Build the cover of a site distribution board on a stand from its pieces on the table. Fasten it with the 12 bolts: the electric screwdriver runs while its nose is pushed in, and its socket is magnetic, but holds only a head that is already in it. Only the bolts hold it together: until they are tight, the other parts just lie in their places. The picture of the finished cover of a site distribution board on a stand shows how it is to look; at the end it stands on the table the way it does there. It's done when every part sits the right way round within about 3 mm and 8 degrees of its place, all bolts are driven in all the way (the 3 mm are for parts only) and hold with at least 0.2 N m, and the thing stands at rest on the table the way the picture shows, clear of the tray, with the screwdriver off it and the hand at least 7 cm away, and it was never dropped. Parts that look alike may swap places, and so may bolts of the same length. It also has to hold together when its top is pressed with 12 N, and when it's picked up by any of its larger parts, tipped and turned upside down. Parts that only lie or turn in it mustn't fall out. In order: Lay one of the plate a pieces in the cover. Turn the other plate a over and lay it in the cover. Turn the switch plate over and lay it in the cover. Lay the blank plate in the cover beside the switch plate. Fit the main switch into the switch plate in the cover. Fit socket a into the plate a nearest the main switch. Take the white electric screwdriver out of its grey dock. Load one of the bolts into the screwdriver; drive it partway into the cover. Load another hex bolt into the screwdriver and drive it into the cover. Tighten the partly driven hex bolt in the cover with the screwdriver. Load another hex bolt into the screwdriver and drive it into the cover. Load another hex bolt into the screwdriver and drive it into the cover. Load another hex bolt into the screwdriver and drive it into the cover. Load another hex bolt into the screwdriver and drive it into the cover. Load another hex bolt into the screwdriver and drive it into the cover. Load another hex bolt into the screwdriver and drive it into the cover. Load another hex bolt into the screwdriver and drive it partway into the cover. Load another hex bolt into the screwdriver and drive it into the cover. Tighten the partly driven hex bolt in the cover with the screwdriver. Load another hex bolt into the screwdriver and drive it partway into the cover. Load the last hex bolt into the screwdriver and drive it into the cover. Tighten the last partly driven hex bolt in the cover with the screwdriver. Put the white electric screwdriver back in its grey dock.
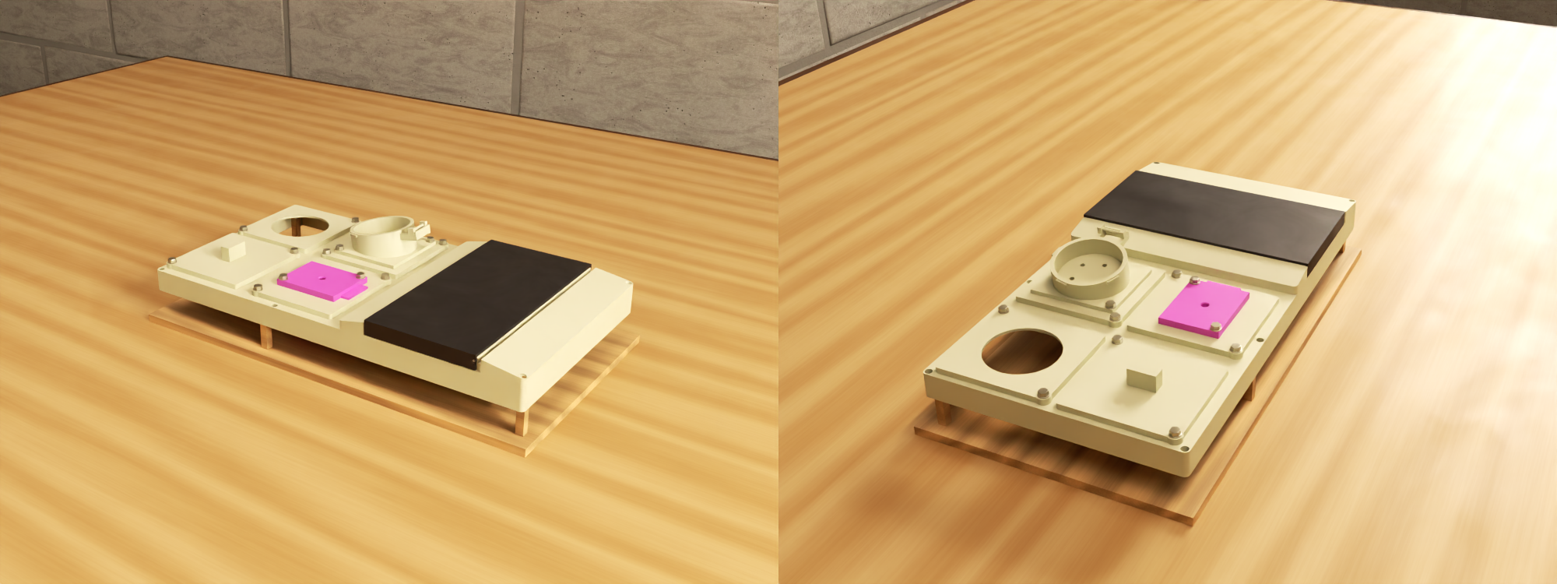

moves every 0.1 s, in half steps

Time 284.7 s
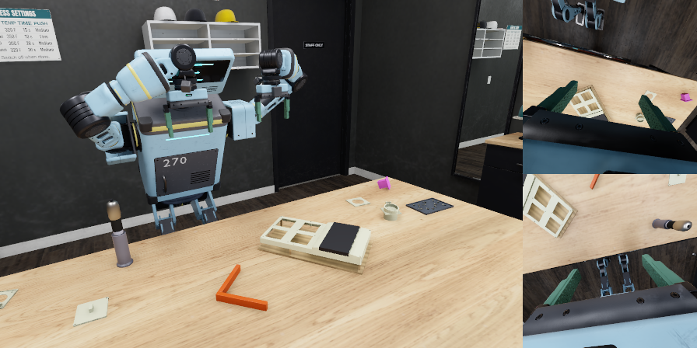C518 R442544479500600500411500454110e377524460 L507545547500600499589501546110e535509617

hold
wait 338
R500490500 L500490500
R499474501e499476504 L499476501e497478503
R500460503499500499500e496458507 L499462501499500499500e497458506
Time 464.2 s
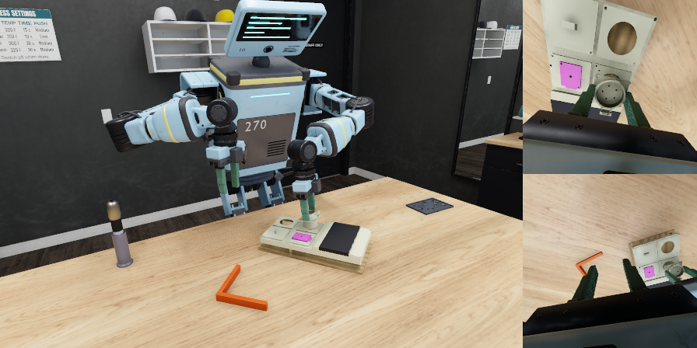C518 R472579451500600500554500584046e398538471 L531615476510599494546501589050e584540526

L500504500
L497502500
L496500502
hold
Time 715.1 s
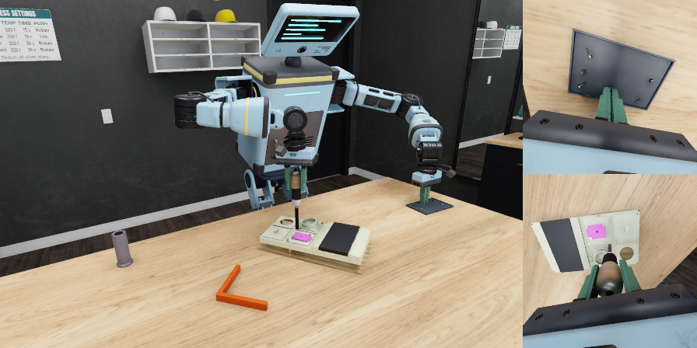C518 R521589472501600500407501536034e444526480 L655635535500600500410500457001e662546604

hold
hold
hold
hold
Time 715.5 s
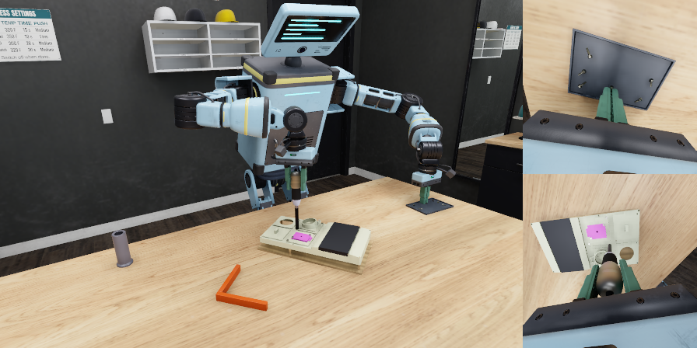C518 R521589472501600500407501536034e444526480 L655635535500600500410500457001e662546604

R500508500
hold
hold
hold
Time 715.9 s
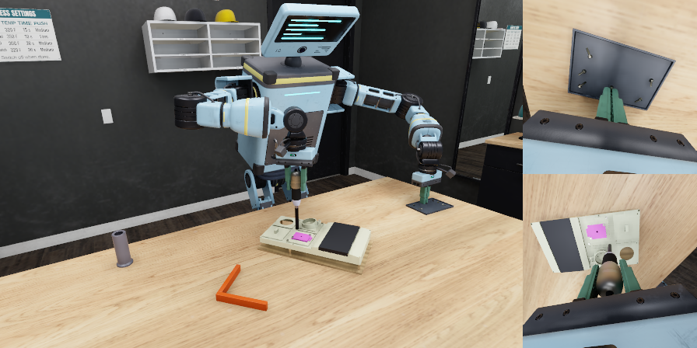C518 R521590472501600500407501536034e444527480 L655635535500600500410500457001e662546604

hold
hold
hold
hold
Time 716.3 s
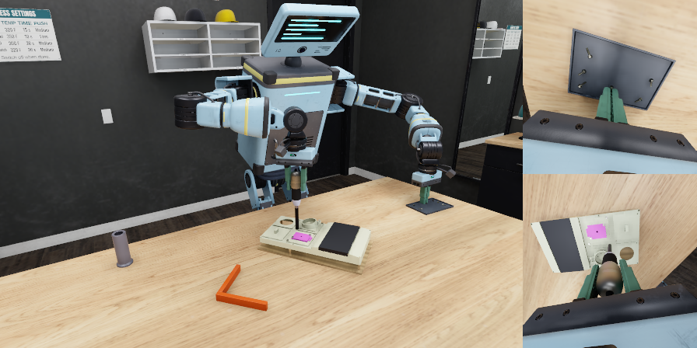C518 R521590472501600500407501536034e444527480 L655635535500600500410500457001e662546604

hold
hold
hold
hold
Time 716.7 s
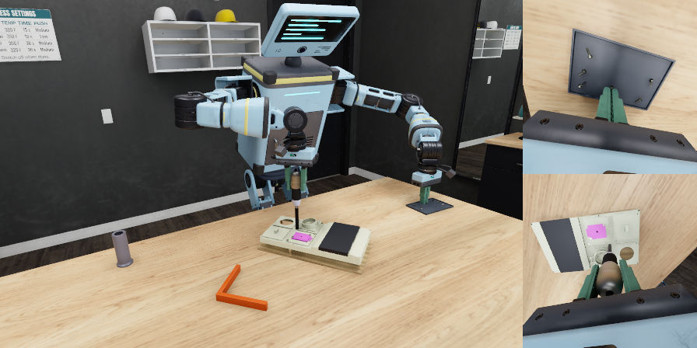C518 R521590472501600500407501536034e444527480 L655635535500600500410500457001e662546604

hold
hold
hold
hold
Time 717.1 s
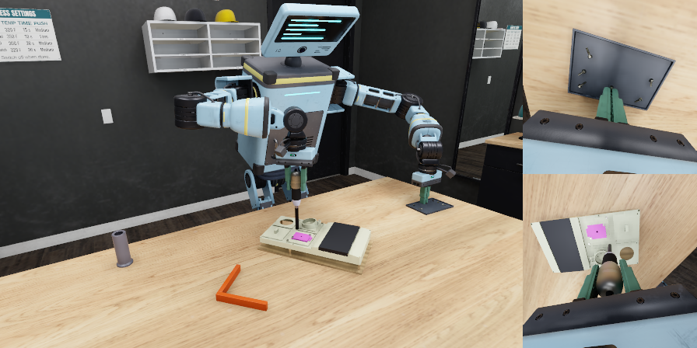C518 R521590472501600500407501536034e444527480 L655635535500600500410500457001e662546604

hold
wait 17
R501506499 L500496500
R504500498500500503500 L497480497497502500500
R508496497502500504500 L490462490493506502500
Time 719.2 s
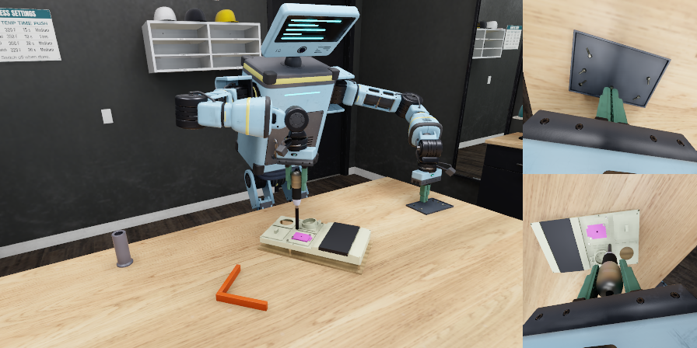C518 R521589472499600501407499536034e445526480 L655632534500600498409499458001e662545605

R517498494505500510500 L474460481483512503500
R527500489508500515500 L462464473475518507500
R531500485509500519500 L456472468470522505500
R532502483511500521500 L456478468469522507500
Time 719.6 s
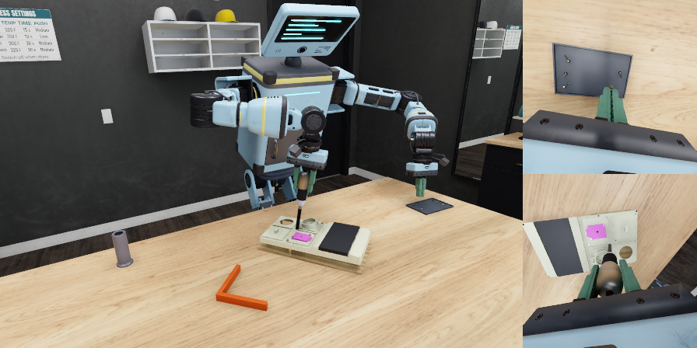C518 R526589469485599508408484535034e456526477 L646624528495598480404489472001e663543609

R533502485511500521500 L457480470469522507500
R532504486509500522500 L458480472469522507500
R531506485509500522500 L458482472470522505500e500498514
R528508485511500524500 L458482472472520507500
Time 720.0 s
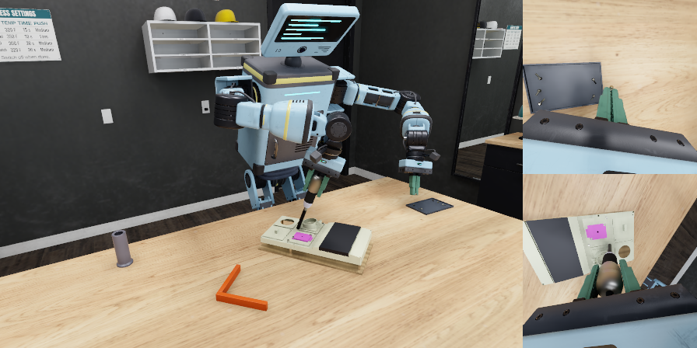C518 R533591466468593516412465533034e474527476 L637620522486591460402481491001e664543613

R526508484509500522500 L456480468471522508500
R524510486511500521500e583502514 L456478468469522507500
R519510488511500521500e580496517 L457476470469522507500
R518508489508498518500e576496519 L455476472469522507500
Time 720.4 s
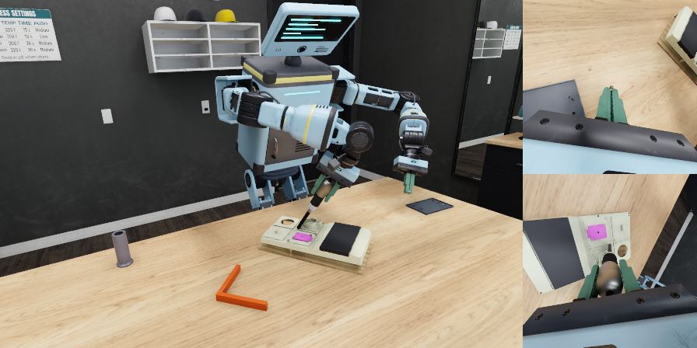C518 R537593463454586524419449529034e492528479 L628615515474579445404477512001e663544615

R514504494505498513500 L455482475472522507500
R508494497e527490509 L457476473470520505500
R501478499501500501500e510474504 L454476473469520507500
R501458501e503460500 L452474475469522507500
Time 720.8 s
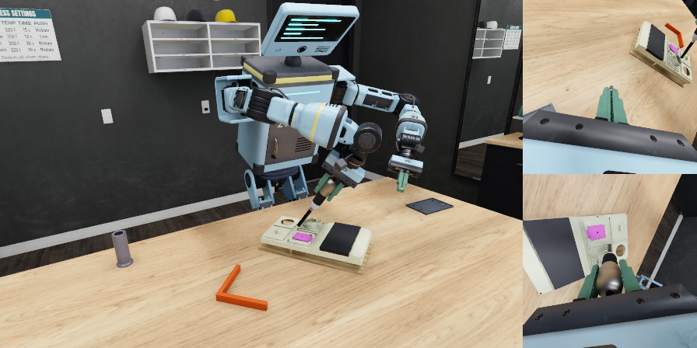C518 R539590462451583525421445528034e499525481 L618610509461564434408477532001e663546614

R512440511497500497500 L454476476470522505500
R528426520496500493500e499440504 L454474476470522505500
R551428531494500486500e512438511 L454474476469522507500
R571442539492500482500 L455476475469522507500
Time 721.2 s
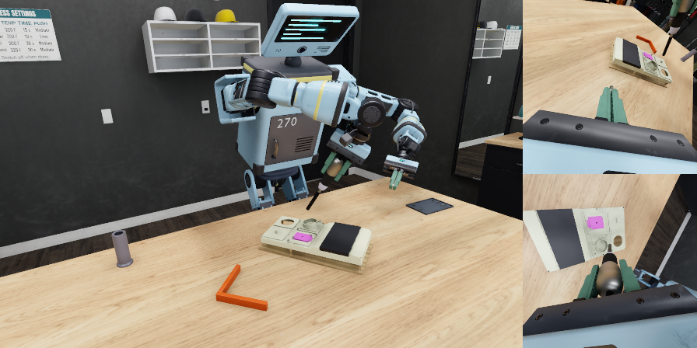C518 R547576467457588522417452530034e499513482 L608604504448547429416483551001e661552612

R579454544491500481500 L457476476470522505500
R581456545489500479500 L455472475470522505500
R577456547488500478500 L455472475469522507500
R575456548488500478500e522464520 L455476478469522507500
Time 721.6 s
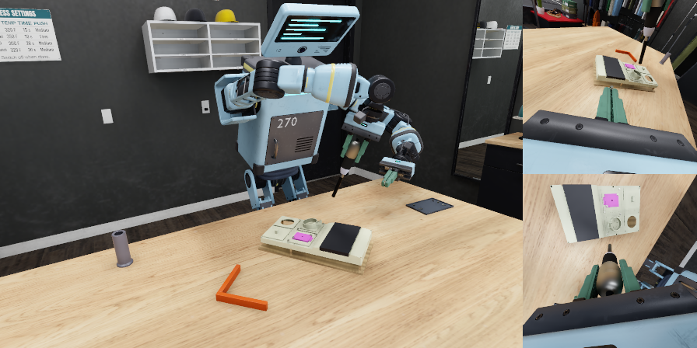C518 R564567477472595514411469533034e504507485 L599599499434528430426492567001e655566611

R572458546489500479500 L460478482470520505500
R574460544491500478500 L467480486476516505500
R574464547491500478500 L480492492487508502500
R575462551488500478500 L493494496
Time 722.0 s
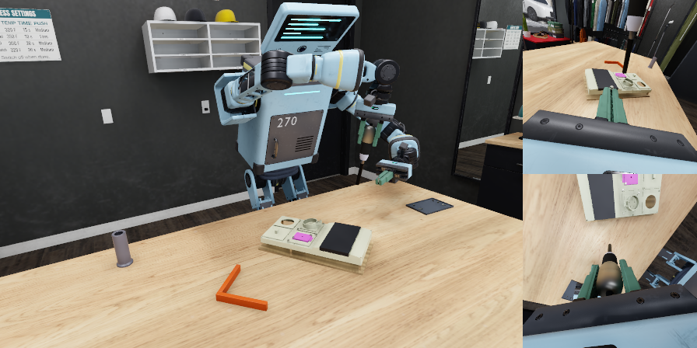C518 R580559487488599506407486535034e509501489 L593596496427517433433501574001e648575608

R574462550489500479500 L499498499
R565466544491500481500
R543488527494500486500
R525506515
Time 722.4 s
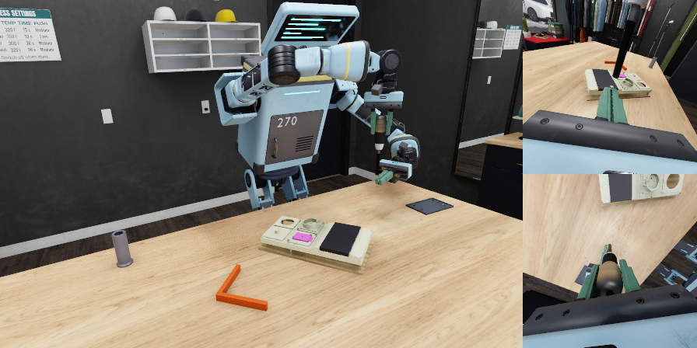C518 R592554495499600500406499535034e515497494 L593596496427517433433501574001e648575607

R510508504500500497500
R503502500 L500498500
hold
hold
hold
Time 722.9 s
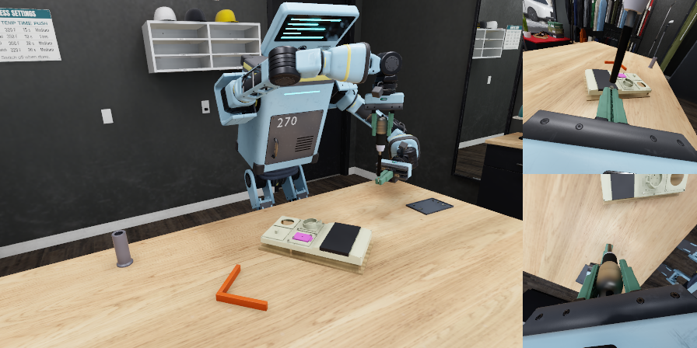C518 R593555496500600500406500535034e515498494 L593595496427517433433501574001e648575607

hold
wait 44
L497496497
L496492496
L496490496
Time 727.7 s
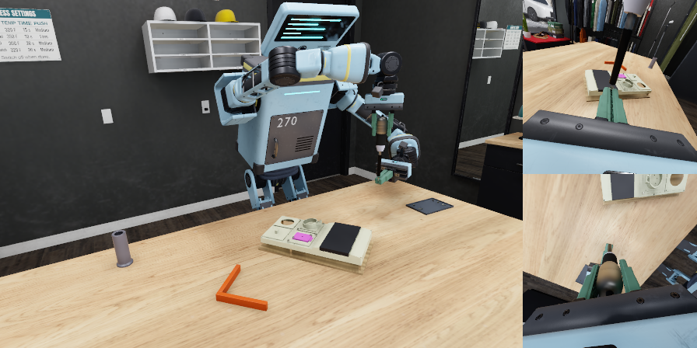C518 R593555496500600500406500535034e515498494 L593595495427517434433500574001e648575607

L499494499
L500496500
hold
L501498499
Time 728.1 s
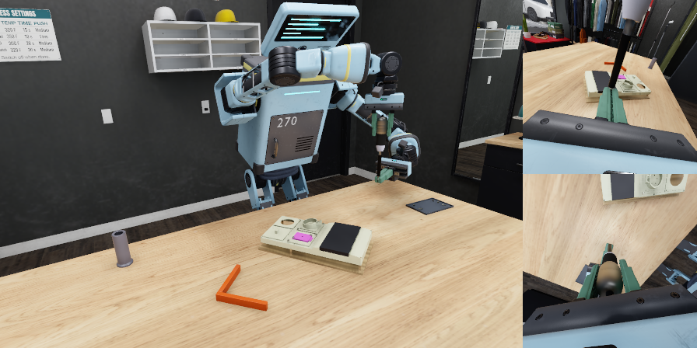C518 R593555496500600500406500535034e515498494 L592594495427517434433501574001e648574607

R499498501500504500500
R499496501500516500500 L501498499
R499496501500532500500
R500498500500550500500 L500498500
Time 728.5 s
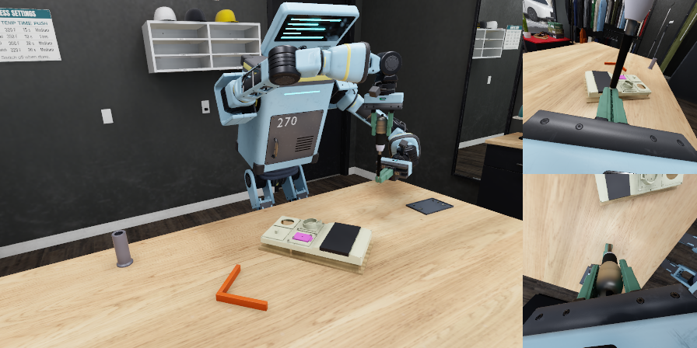C518 R592555496500600500412500547034e515497495 L593593495427517434433501574001e648574606

R500498500500564500500 L500498503
R500498500500570500500
R500500500500572500500
R501500499500572500500 L499498499
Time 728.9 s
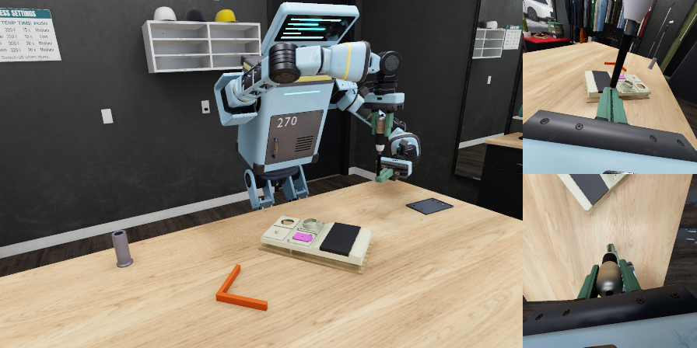C518 R593555496500600500445500583034e515496495 L593593495427518434433500574001e649574607

R501500499500570500500
R501500499500570500500e500484508
R499500499500572500500 L500498500499500501500
R500500500500572500500
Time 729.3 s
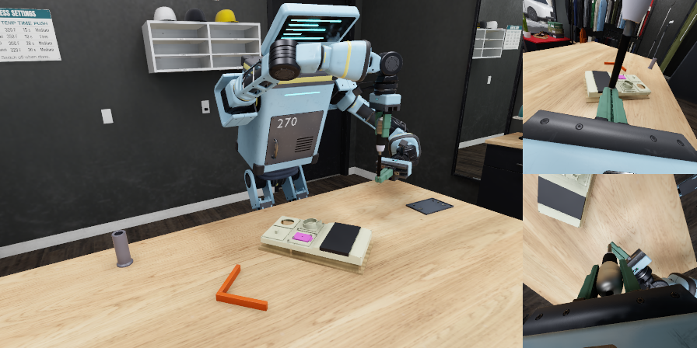C518 R593555495500600500495500600034e516493497 L592593495427517434433500574002e649575607

R499496499499564501500 L501494499
R499500499499538501500
hold
L500500500
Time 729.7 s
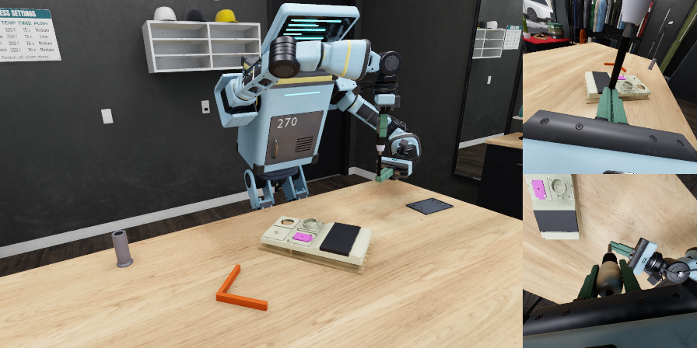C518 R593555495500600500525500597034e516492498 L593593495427517434433500574001e649574606

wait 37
L500500500500500500514
L500500500500500500507
hold
hold
hold
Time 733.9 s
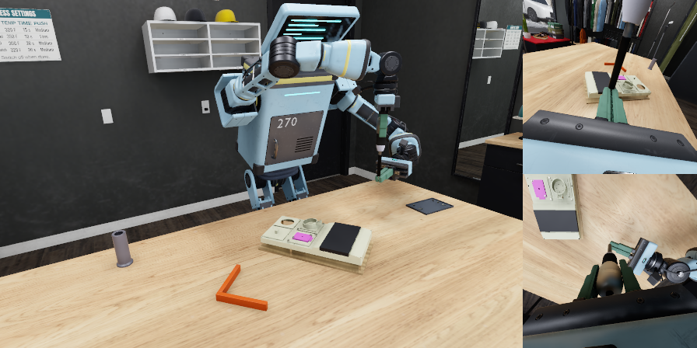C518 R593555495500600500525500597034e516492498 L593593495427517434433500574007e649574606

hold
L502500504
L513502512500502497500
R499498501 L528506523500504494500
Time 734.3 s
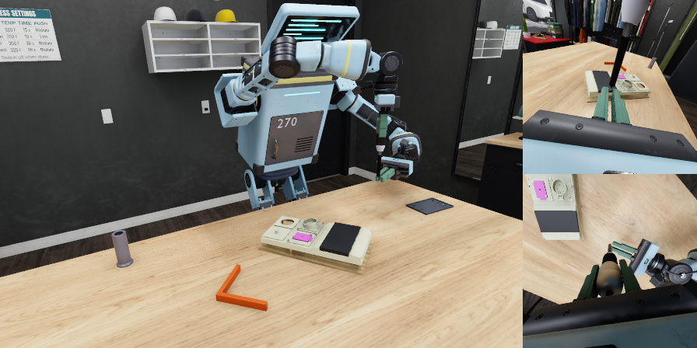C518 R593555495500600500525500597034e516492498 L595593496427518434433502574007e649574607

R486494498 L542514531502510486500
R470492491 L551520531502518477505
R443504479501502499500 L550520525502522472500
R418522470 L547522520503522470500
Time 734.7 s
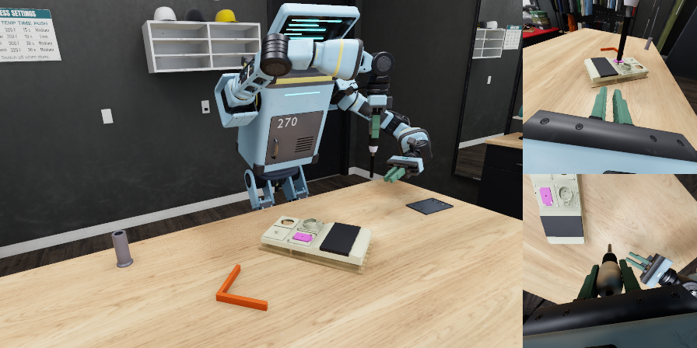C518 R584556492500600500526500597034e509490494 L605597503423532444444511582012e653569610

R407530468e415492462 L546526518505520469500
R407532471 L547526520505520469500e515468487
R410536473 L550526522505522469500
R411534472 L553518519503522470500
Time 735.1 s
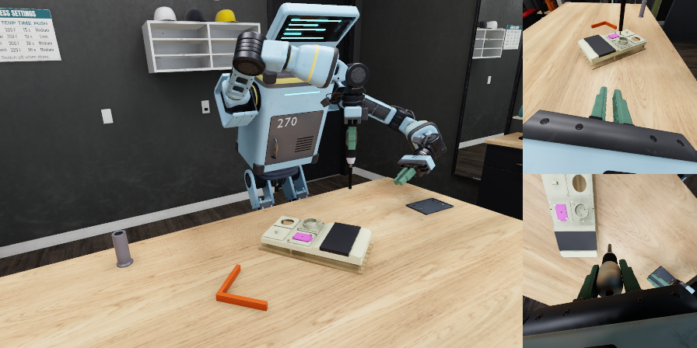C518 R564563486501600500526500597034e491489487 L616602507425551457462520590012e656562607

R407544471 L549528524505522472500
R408538469 L555520521503520470500
R416540473 L556524522505520469500
R430546478 L556526522505522469500
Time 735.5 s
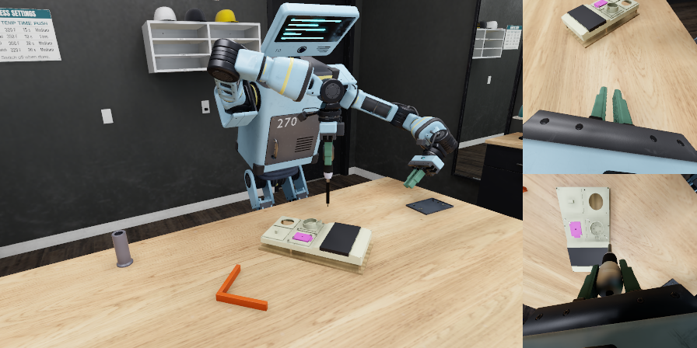C518 R545573480501600500526500597034e473493482 L627607511433568470481523595012e658558604

R456550486 L555524521505522469500
R483550492 L555522521503522470500
R496544499 L555522521503522470500
R500538500e513512495 L553524522503520470500
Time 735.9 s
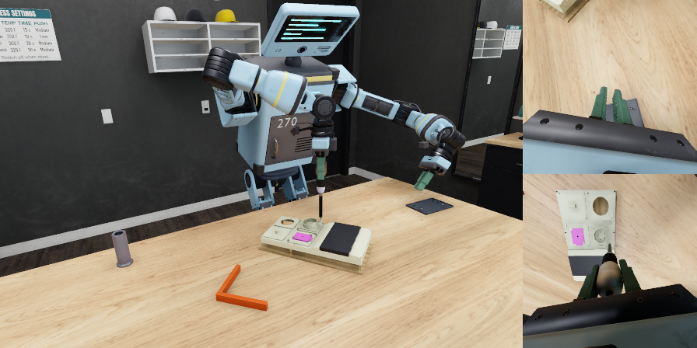C518 R541583478500600500526500597034e469498480 L639612516446582482502523597012e659555602

R500522500 L552524521505520469500e505482491
R500506500 L552526521505522469500
L554518515502522469500
R499506501 L550530522506520470500
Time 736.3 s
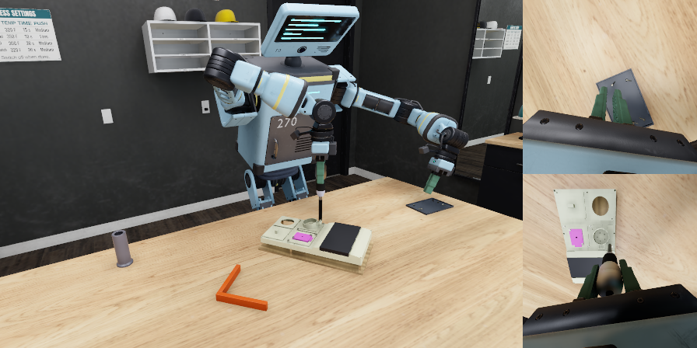C518 R541586478500600500526500597034e471498480 L650618520464593491522518596012e659552600

R501500499 L552518518503520470500
L553518519503522470500
R500500500 L553520519503522470500
R501500499 L554522518503520470500
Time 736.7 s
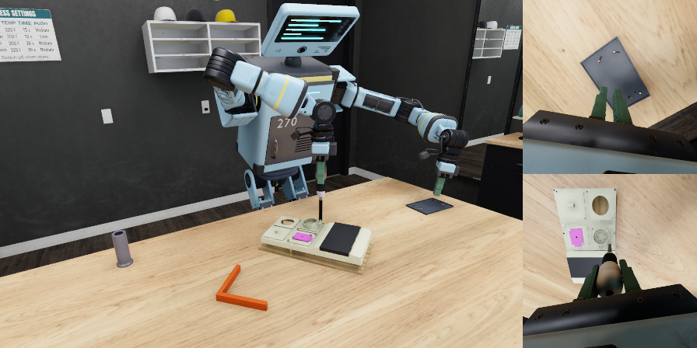C518 R541586478500600500526500597034e471498480 L662622524485599498540508591012e660551600

L551526515503518470500
R501500501 L544532511502516474500
R499500504 L527536506502512483500
L511536502
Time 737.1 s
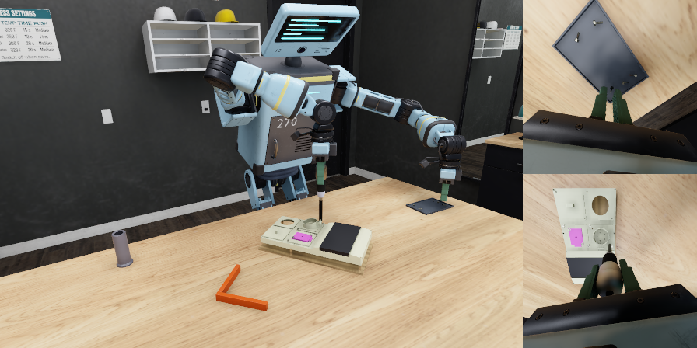C518 R541586478500600500526500597034e471499480 L670629526500600500550500587012e659551600

L503524503
L501512501
L500504500
L499504501
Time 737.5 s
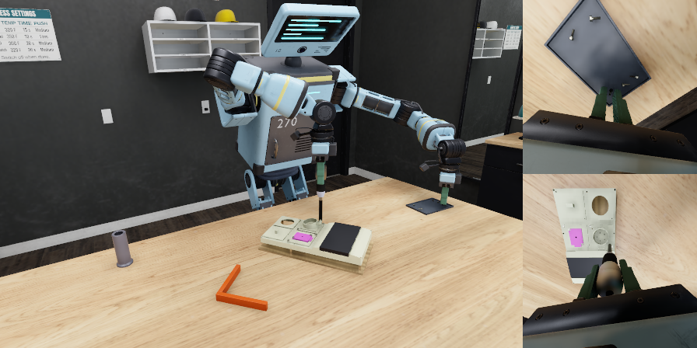C518 R541586478500600500526500597034e471499480 L670632526500600500550500587012e659553599

hold
hold
R500498500
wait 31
R500500500 L501504501
R501502499 L501508501500502500500
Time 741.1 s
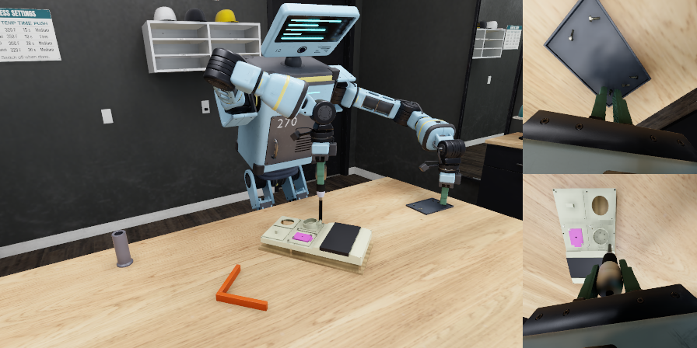C518 R541586478500600500526500597034e471499480 L670632527500600500550500587012e659553599

L500508500
R500500500 L500506500
R500500500 L501506501
L501506501
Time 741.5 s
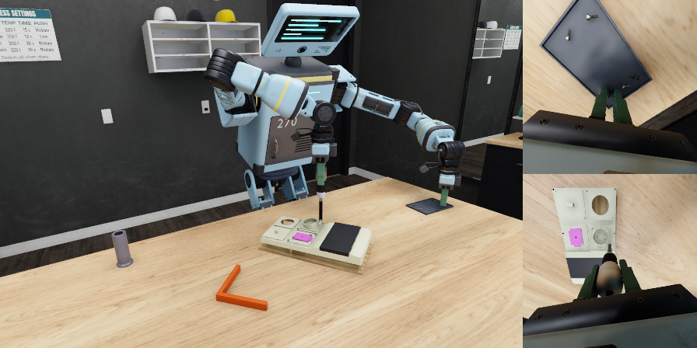C518 R541587478500600500526500597034e471499480 L670634527500600500551500586012e658554599

R500500500 L501506501
R500500500 L501506501
hold
hold
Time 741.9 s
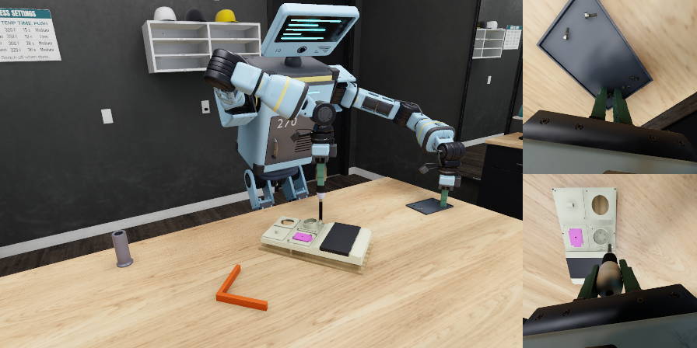C518 R541587478500600500526500597034e471499480 L670635527500600500551500586012e658554599

L500502500500500500488
hold
R499500499
hold
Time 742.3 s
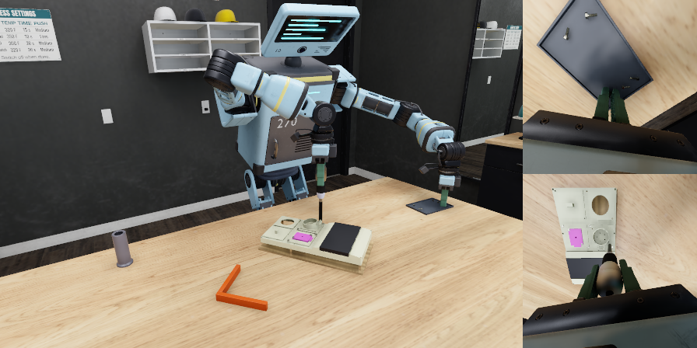C518 R541587478500600500526500597034e471499480 L670635527500600500551500586006e658554599

hold
L494500500
R503498500 L487498502
R501500501 L485500502
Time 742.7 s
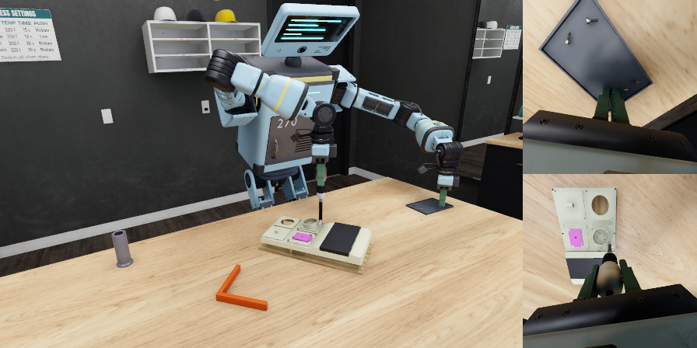C518 R541587478500600500526500597034e471499480 L669635527500600500551500586006e658554599

R499500501 L486502500500500500514
L490504499500500500506
L494502497
L499494499
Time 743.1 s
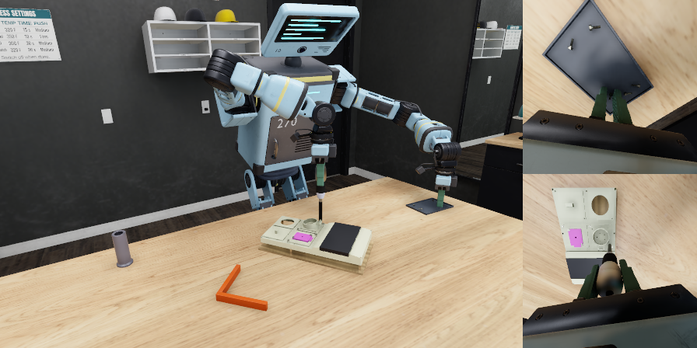C518 R541587478501600500526500597034e471499480 L667635527500600500551500586012e658554599

L504484498
L513482495
L518490492
L514498494
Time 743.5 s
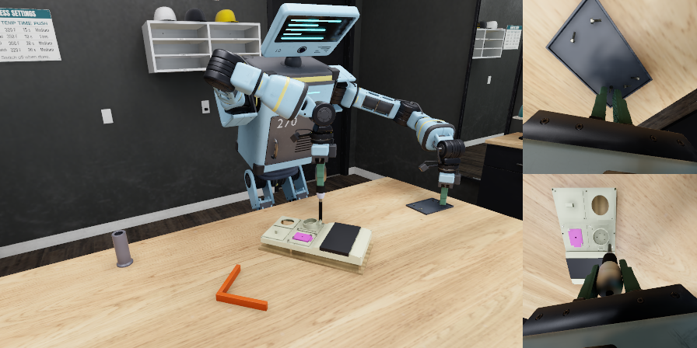C518 R541587478501600500526500597034e471499480 L670632526500600500551500586012e659553599

hold
hold
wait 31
R500502500 L501500501
R499504501 L506504503
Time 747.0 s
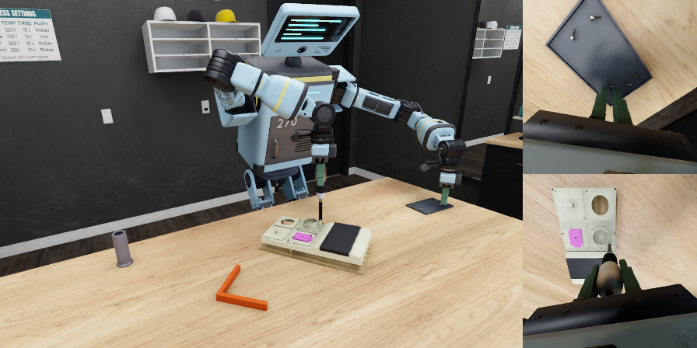C518 R541587478500600500526500597034e471499480 L670632526500600500551500586012e659553598

R499508501 L506506503
R499510501 L503506500
R500510500 L500506500
L500506500
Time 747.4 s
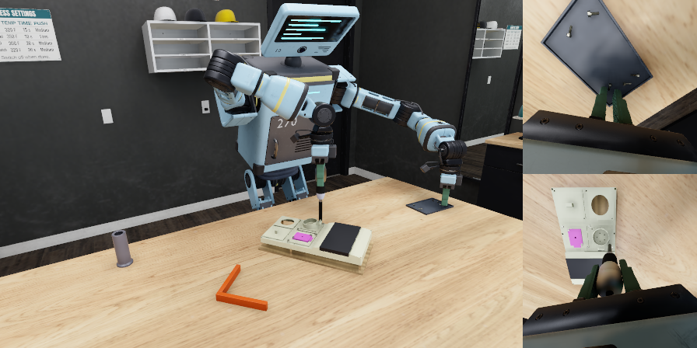C518 R541588478500600500526500597034e471500480 L671633526500600500551500586012e658554598

R500508500 L500506500
R500508500 L500506500
L500506500
L501506499
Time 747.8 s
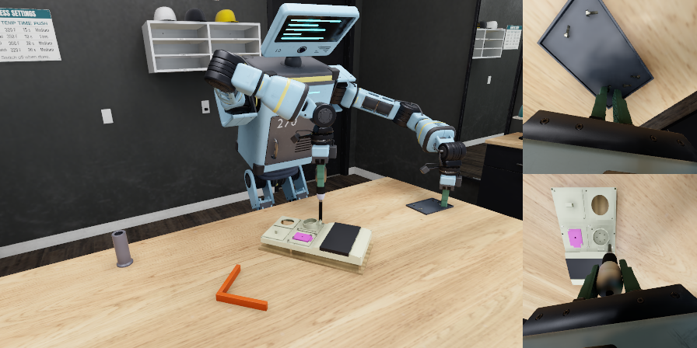C518 R541588478500600500526500597034e471500480 L671635526500600500551500586012e658554598

R500508500
hold
hold
L501504499500500500488
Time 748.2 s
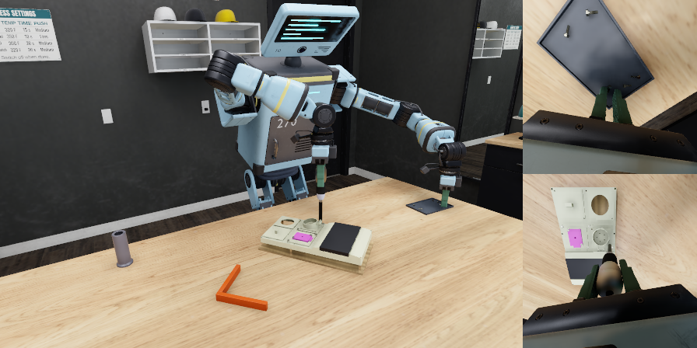C518 R541588478500600500526500597034e472500480 L671635526500600500551500586012e658554598

hold
R501508499
L500504500
hold
